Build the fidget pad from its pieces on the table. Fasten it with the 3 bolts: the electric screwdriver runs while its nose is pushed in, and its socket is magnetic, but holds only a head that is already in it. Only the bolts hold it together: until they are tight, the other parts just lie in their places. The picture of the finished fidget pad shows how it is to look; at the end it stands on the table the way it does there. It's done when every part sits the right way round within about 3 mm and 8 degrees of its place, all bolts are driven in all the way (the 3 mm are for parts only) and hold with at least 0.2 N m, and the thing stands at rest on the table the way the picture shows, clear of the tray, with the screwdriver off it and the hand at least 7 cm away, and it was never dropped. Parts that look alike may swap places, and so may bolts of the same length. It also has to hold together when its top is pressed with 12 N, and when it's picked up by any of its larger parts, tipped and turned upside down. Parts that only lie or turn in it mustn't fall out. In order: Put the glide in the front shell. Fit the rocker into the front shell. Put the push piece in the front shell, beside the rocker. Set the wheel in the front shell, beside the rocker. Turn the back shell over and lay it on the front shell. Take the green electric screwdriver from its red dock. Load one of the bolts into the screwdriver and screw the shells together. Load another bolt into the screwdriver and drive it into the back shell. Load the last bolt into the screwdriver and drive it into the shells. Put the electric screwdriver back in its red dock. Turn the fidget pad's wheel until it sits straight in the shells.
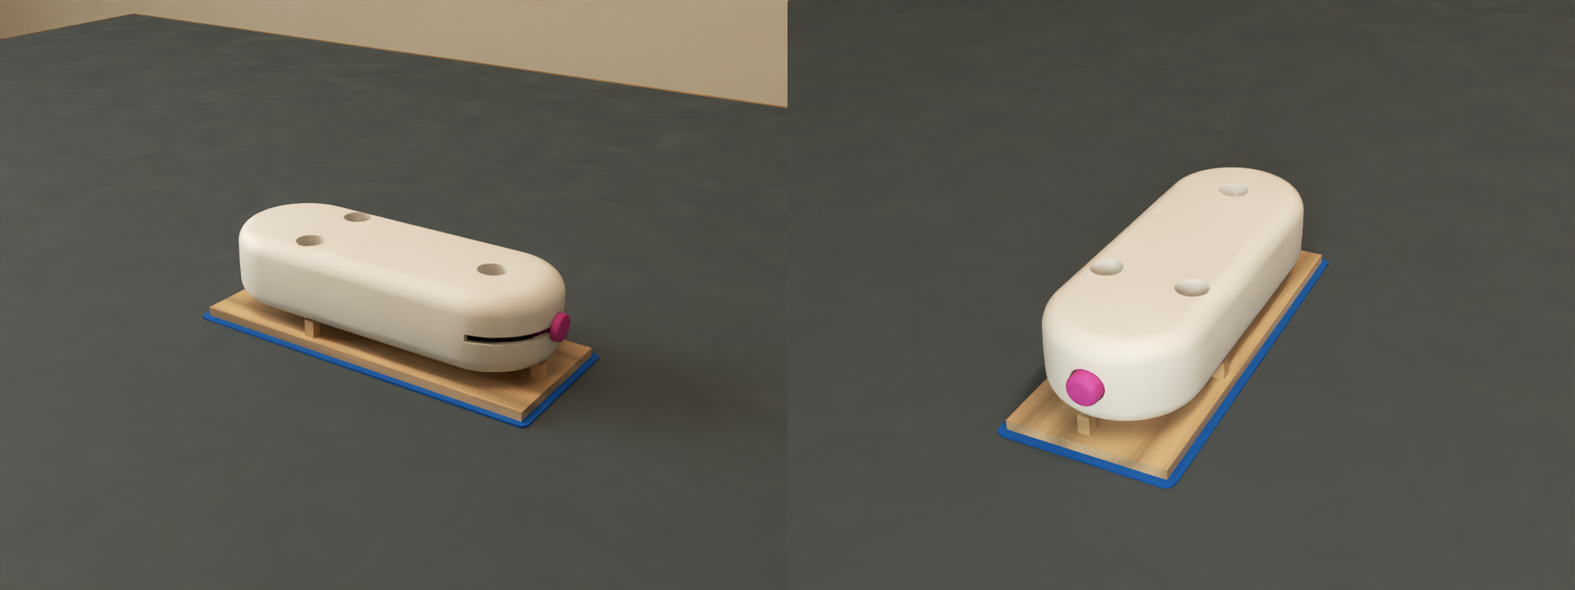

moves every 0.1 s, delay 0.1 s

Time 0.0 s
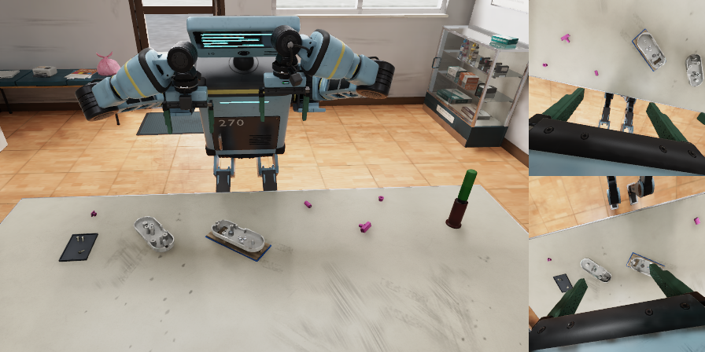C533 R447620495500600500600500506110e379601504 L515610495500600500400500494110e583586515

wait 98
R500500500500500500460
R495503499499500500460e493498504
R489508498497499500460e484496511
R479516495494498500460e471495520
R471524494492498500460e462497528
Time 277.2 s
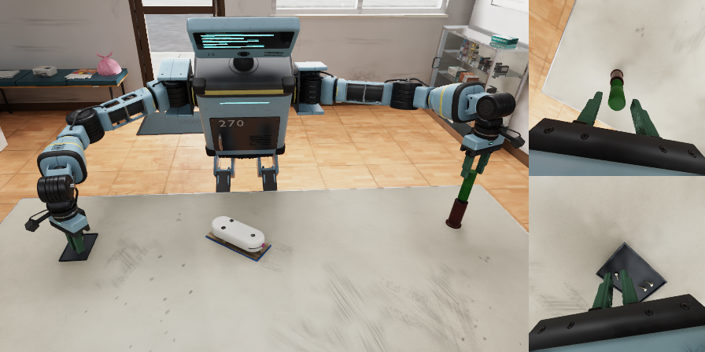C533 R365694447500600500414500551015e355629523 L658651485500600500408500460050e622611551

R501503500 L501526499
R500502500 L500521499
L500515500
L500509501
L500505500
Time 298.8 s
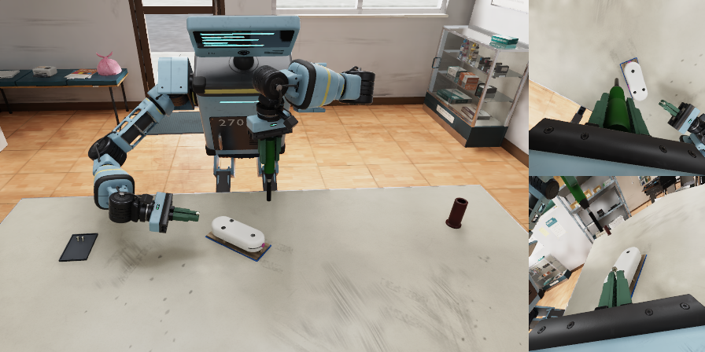C533 R455672461598518506501526403003e366658527 L502628466500600499408500460030e566590507

R520494503487499490500 L451498493
R520494503489499490500 L454498493e452497499
R520495503491499492500 L456499493
R520496503494500495500 L465499495
R517497502497500498500 L476498497
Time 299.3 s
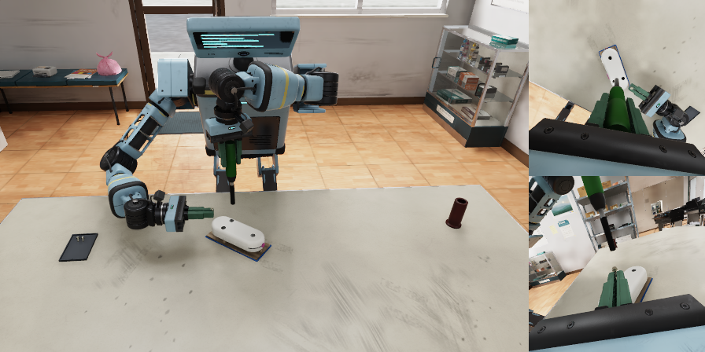C533 R465670462600502506506504400003e374667527 L476629462501600500408500460030e539590504

R514498502 L488498499
R510498501
R506499501500500500500
R502500500
hold
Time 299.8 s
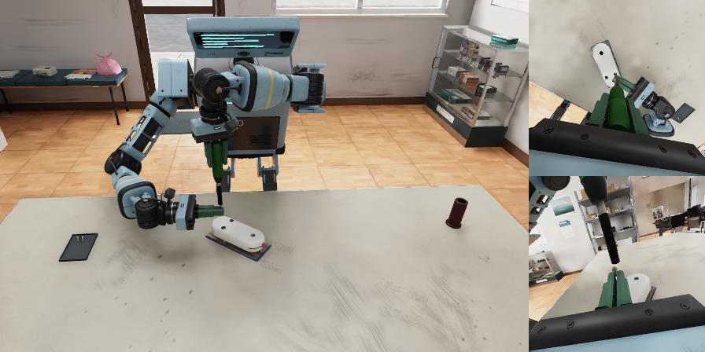C533 R472668463600500506506501400003e377669526 L470628462500600499408500460030e532590505

L500500500
hold
hold
L500499500
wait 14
R500499499500500500509
R500496498
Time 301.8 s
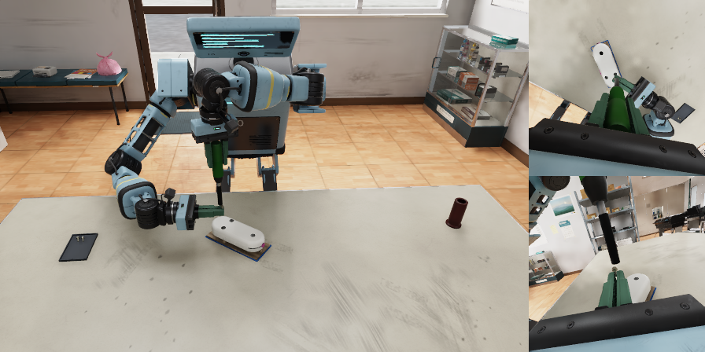C533 R472668463600500506506501400003e377669526 L470629462500600499408500460030e532590505

R500494497
R500495498
R500496499500500500509
R499497499
R499497499
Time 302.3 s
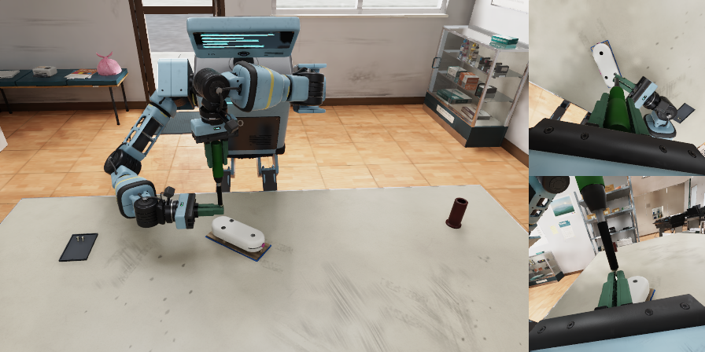C533 R472666462600500506506501400004e377668525 L470628462500600499408500460030e532590505

R500496500
R501495501
R500496501
R499496500
R499496499
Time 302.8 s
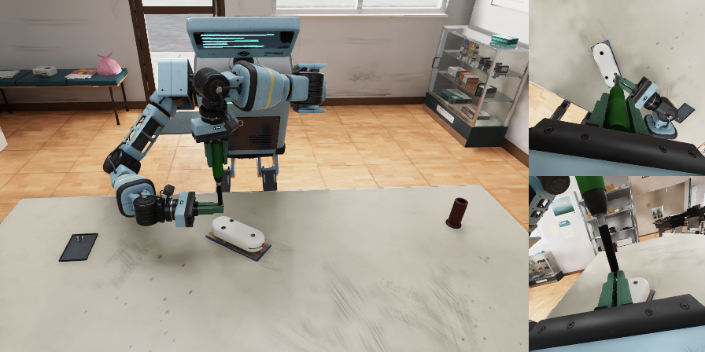C533 R472665462600500506506501400004e377667525 L470628462500600499408500460030e531590505

R500496499
hold
hold
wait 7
R500499500500500499500
hold
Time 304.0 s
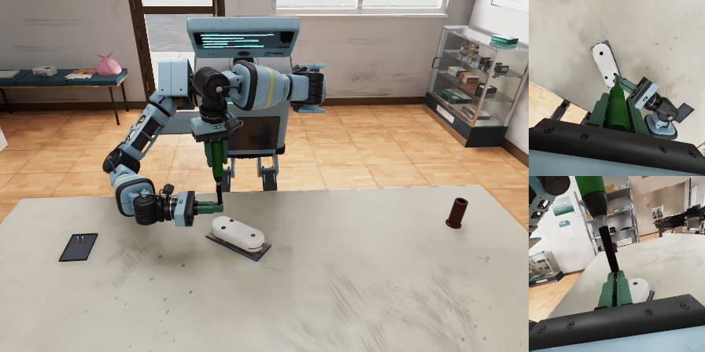C533 R472664462600500506506501400004e376667525 L470628462500600499408500460030e531590505

hold
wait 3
R500498500500500499490
R498500500
R496502499
R496501499
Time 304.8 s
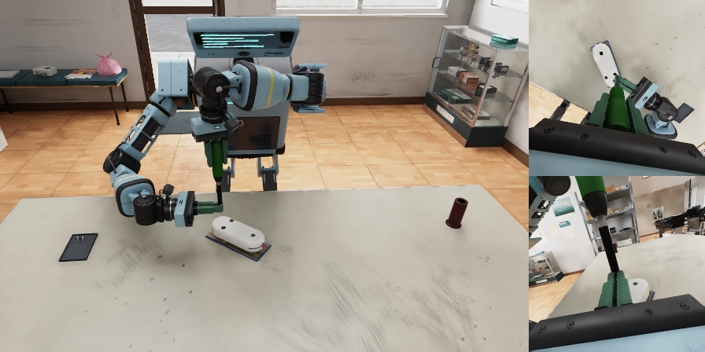C533 R472664462600500506506501400003e377667525 L470628462500600499408499460030e531590505

R498499500
R500496501
R500495501
R500494501
R500494501
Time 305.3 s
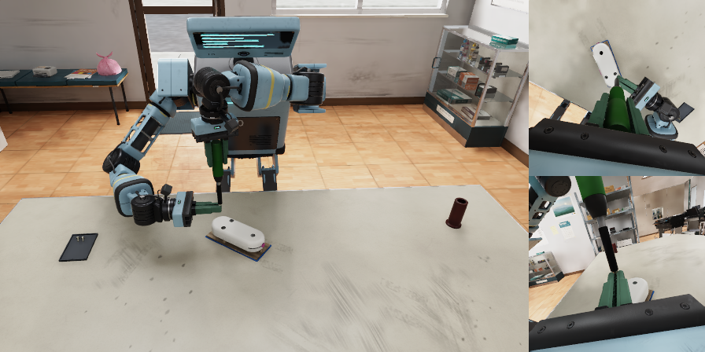C533 R470664462600500506506501400003e376667525 L470628462500600499408499460030e532590505

R501495500
hold
hold
hold
R500500500
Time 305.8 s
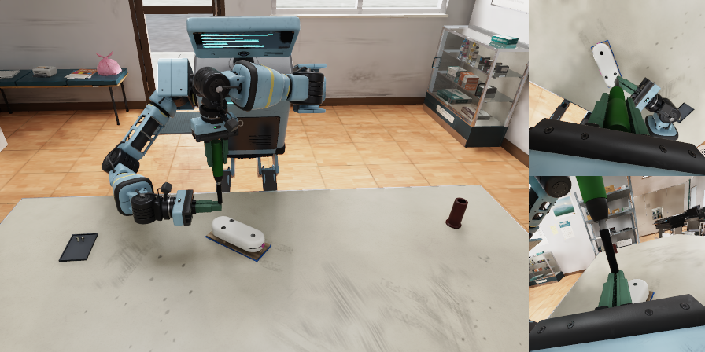C533 R471663462600500506506501400003e376667525 L470628462500600499408500460030e531590505

R500503501
R500503501
hold
hold
hold
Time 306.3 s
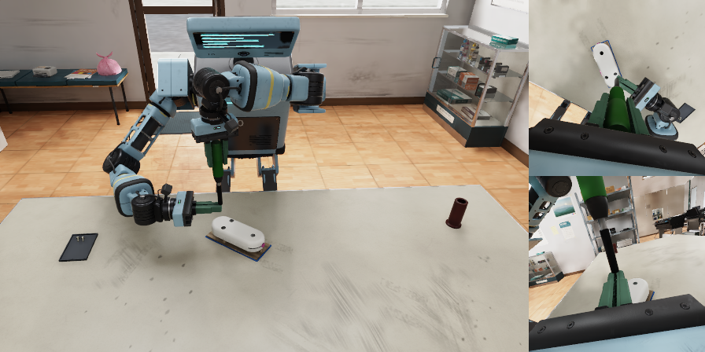C533 R471664462600499506506501400003e376667525 L470628462500600499408500460030e531590505

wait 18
R500500500500500500518
hold
hold
hold
hold
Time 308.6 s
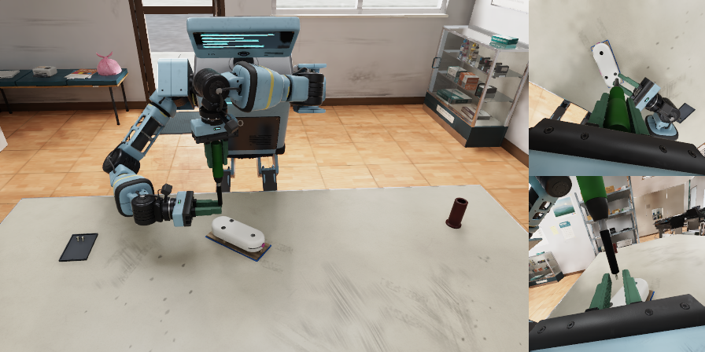C533 R471664462600500506506501400021e376667525 L470629462500600499408500460030e531590505

R500501500
R501501499
R501502500
R501502500
R500506501500500501500
R500510500500500503500
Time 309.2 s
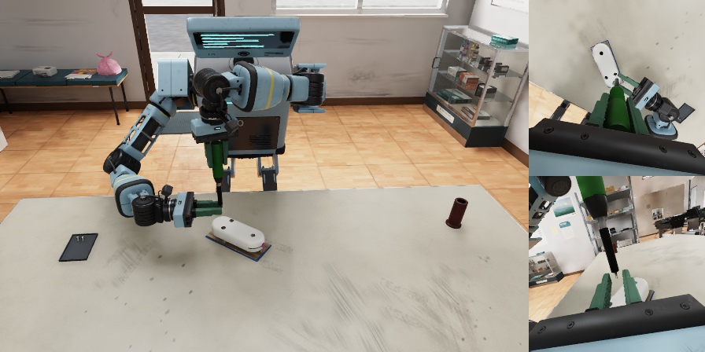C533 R471665462600499506506501400021e377668525 L470629462500600499408500460030e532590505

R500516500499500508500 L500500500
R501520500498500514500 L500501501
R501523501498500521500 L502506501500500501500
R501523502498500525500 L505510501500500502500
R500521502498500525500 L507516501500500503500
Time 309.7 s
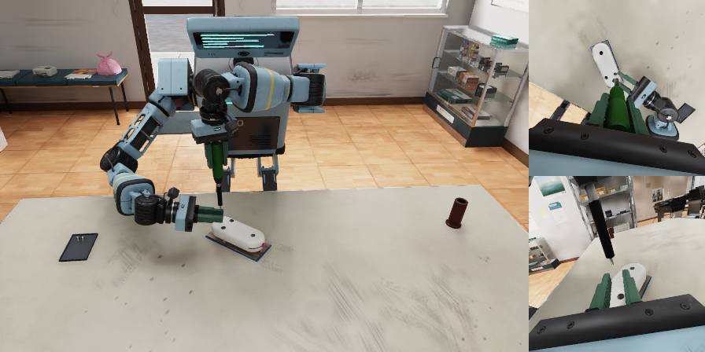C533 R471674462598519506507500400021e374664523 L470630462500600499408499460030e533591505

R499519501499500521500 L507521501500500504500e521509495
R499515501499500514500 L506523502500500504500
R500511501499500507500 L506522502500500504500
R500509501500500503500 L505521502500500503500
R499508500 L504519501500500503500
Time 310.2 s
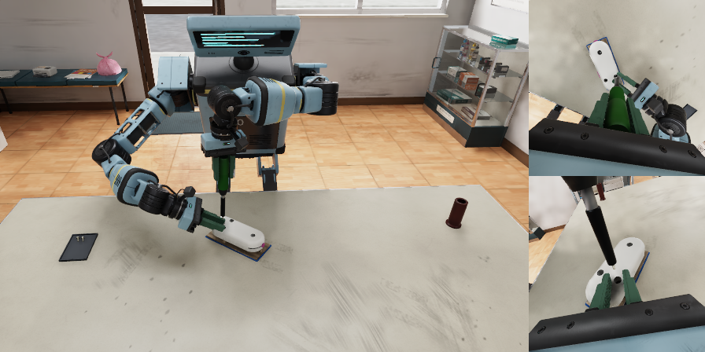C533 R471682463587549505506500400021e373655518 L474642463492600498409492460030e545598502

R499509500 L501517499
R500510501 L500515498
L499511499
L499507500
L500504499
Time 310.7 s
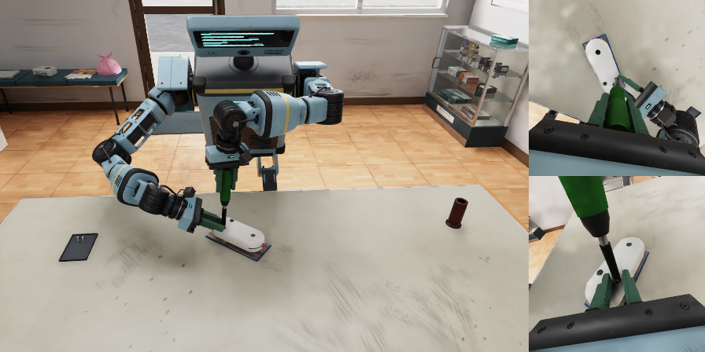C533 R471682462587549505506500400021e373655518 L474650463490600498409491460030e546602501

hold
hold
hold
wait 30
L499501499501500501500
L499502500
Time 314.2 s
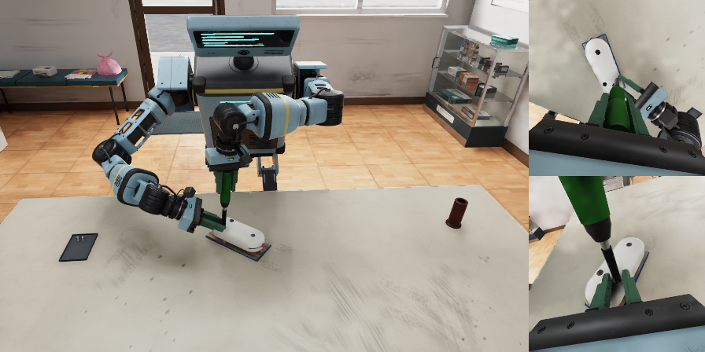C533 R471682462587548505506500400021e373655518 L474651463490600498409491460030e546603501

L499502500
L500501499
L501501500
hold
L501500499
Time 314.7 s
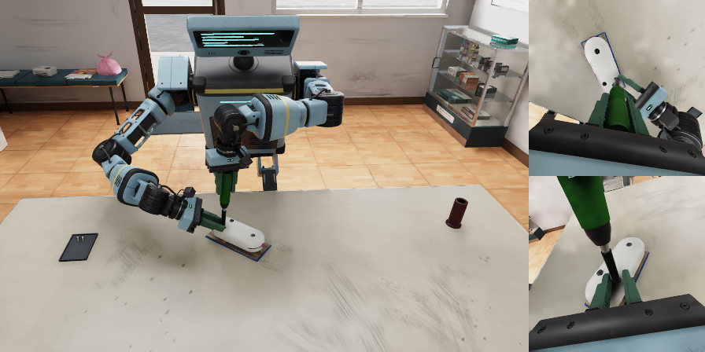C533 R471682462587548505506500400021e373655518 L474652463490599499409490460030e547603501

L501501499
L502501500
L502500500500500499500
hold
L500500499500500497500
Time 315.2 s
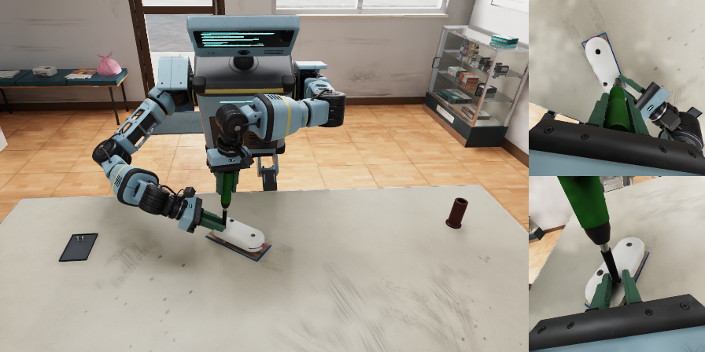C533 R471682462587548505506500400021e373655518 L475652463489599499409490460030e548604501

L497500499500500495500
L496501498501500494500
L495501498501500494500
L495502498500500495500
L495503498500500495500
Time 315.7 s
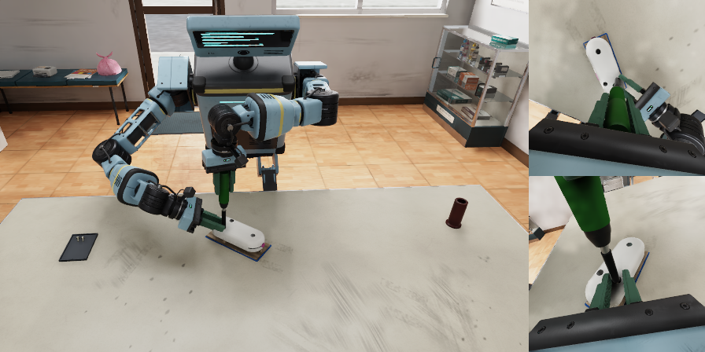C533 R471682462587548505506500400021e373655518 L472652463495600500408496460030e542603501

L497503498
L498504499500500498500
L499504499
L499503499
Le500497500
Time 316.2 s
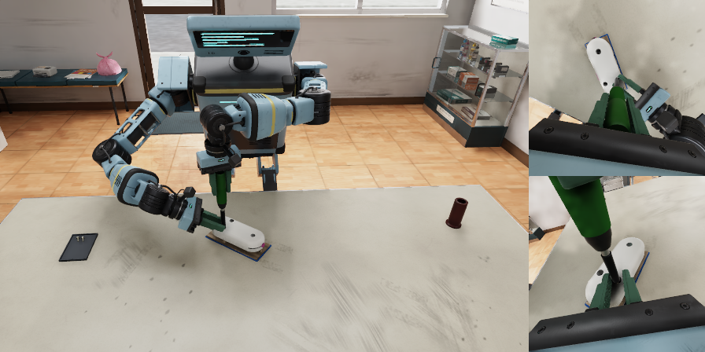C533 R471682463587548505506500400021e373655518 L471652463500600500408500460030e537602501

Re498500498
Le501500500
Re499502499
hold
hold
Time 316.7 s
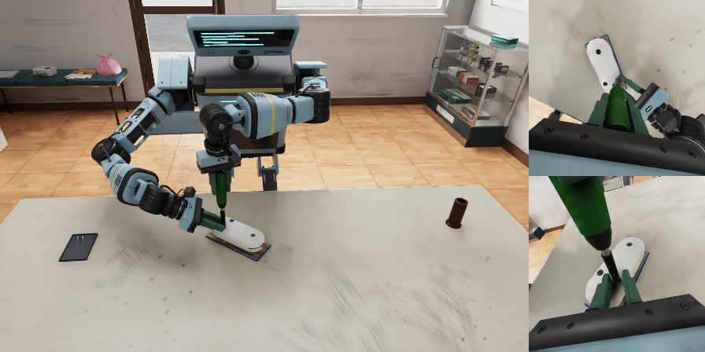C533 R471682462587549505506500400021e373654518 L471652463500600500408500460030e537602501

hold
hold
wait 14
L500503499500500500500
L501502499
L501502499500500501500e505498500
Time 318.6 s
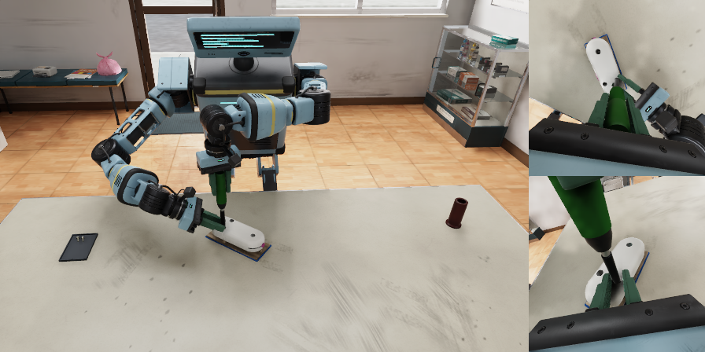C533 R471683462587548505506500400021e372655518 L471652463500600500408500460030e537602501

Re501502501 L503501499500500502500
L504500499500500503500e511499500
L504499500500500504500
L504496500500500504500
L504497499500500504500
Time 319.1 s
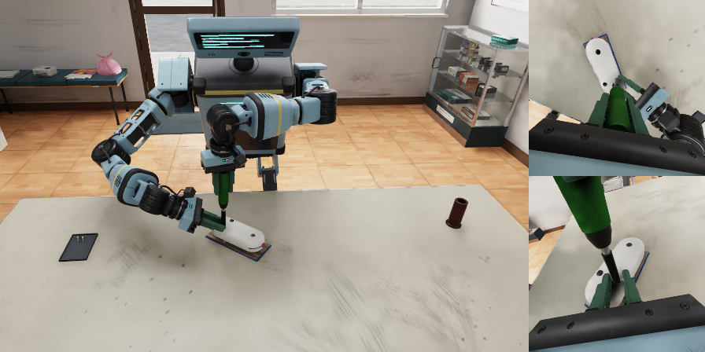C533 R472683462587548505506500400021e372655518 L473652463495600499408495460030e542602501

L503496499500500503500
L503497499500500502500
L502499499500500502500
hold
hold
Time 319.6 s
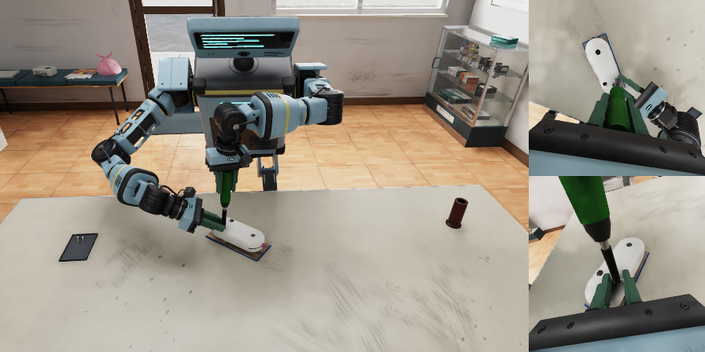C533 R472683462587548505506500400021e372655518 L474651463490599499409490460030e546602501

hold
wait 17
L499500499
L499502499
hold
L499502500
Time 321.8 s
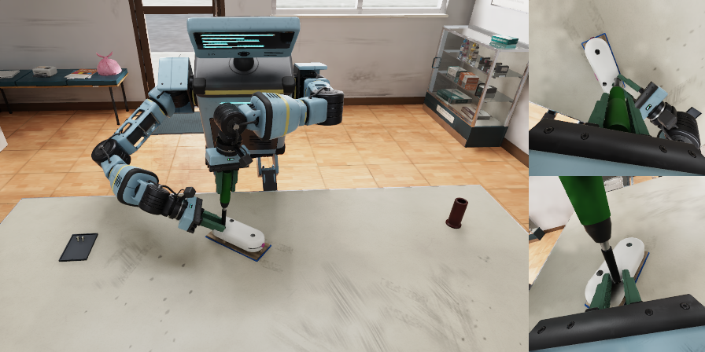C533 R472683462587548505506500400021e372655518 L474651463490599499409490460030e546603501

L500501500
L501502500
hold
L502500499
L502500499
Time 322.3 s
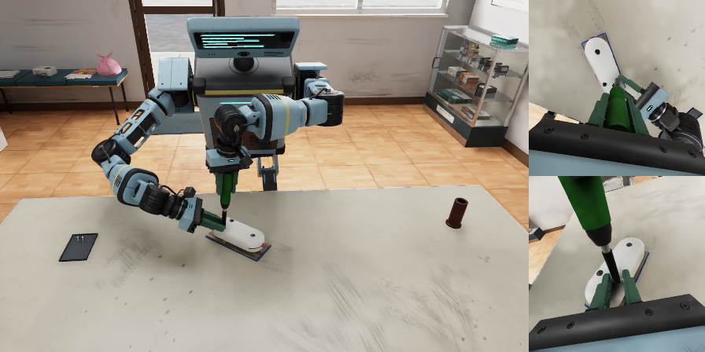C533 R472683462587548505506500400021e372655518 L474652463490599499409490460030e547603501

L502500499
L502501500500500499500
L501501500500500498500
L499501499500500496500
L497501498500500494500
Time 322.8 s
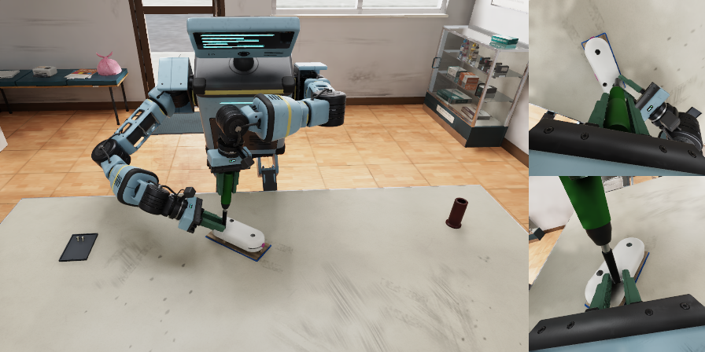C533 R472683462587548505506500400021e372655518 L475652463489599499409489460030e548603501

L496501498500500493500
L496501499500500493500
L496501499500500494500
L496502499500500495500
L496502499500500496500
